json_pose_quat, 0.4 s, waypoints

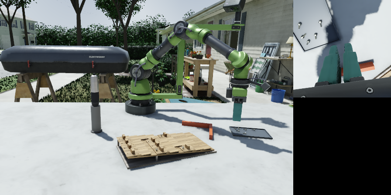R 352 381 83, 1 2 -100, 93 -37 1, 11. Camera 1157 4 359, -97 2 -24, 2 100 1
{"arm": {"position": [0.352, 0.381, 0.083], "rotation": [0.003, -0.827, -0.562, -0.011], "gripper": 0.011}}

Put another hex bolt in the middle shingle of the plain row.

{"arm": {"position": [0.330, 0.423, 0.048], "rotation": [0.000, -0.851, -0.524, 0.000]}}
